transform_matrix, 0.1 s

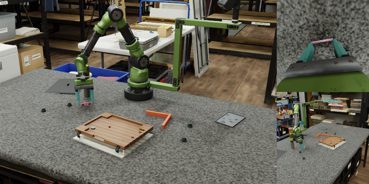R 268 -187 28, 19 20 -96, 74 -67 1, 64. Camera 1615 794 731, -84 -41 -36, -44 90 1
matrix: 0.642 0.744 0.185 0.268 0.718 -0.668 0.198 -0.187 0.271 0.006 -0.963 0.028; gripper: 0.064

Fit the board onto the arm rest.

matrix: 0.578 0.794 0.190 0.277 0.770 -0.607 0.195 -0.180 0.270 0.034 -0.962 0.056; gripper: 0.054
